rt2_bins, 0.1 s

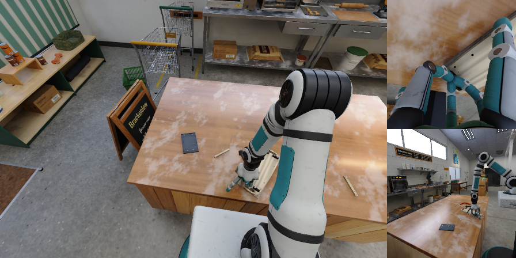R 399 -21 27, -6 -9 -99, -56 -82 10, 0, tips 0 -7 132, 105 -35 135, 5 6 132, -5 7 132, -105 -34 135. Base. Camera 17 198 900, 61 9 -78, 15 -99 0

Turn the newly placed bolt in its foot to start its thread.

0 128 129 128 128 129 125 255 128 128 128 128 128 128 128 128 128 128 128 128 128 128 128 128 128 128
